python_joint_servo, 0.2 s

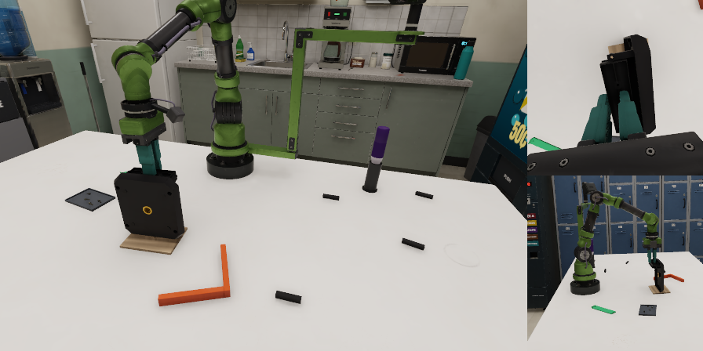R joints -19 14 -30 106 -12 74 49, 375 -42 174, 0 2 -100, 100 10 0, 15. Camera 877 353 468, -86 -22 -47, -26 96 3
arm.servo_j([-0.336, 0.242, -0.528, 1.848, -0.205, 1.299, 0.859])
arm.gripper.move(0.015)

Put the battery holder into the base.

arm.servo_j([-0.343, 0.246, -0.528, 1.857, -0.208, 1.279, 0.877])
arm.gripper.move(0.011)
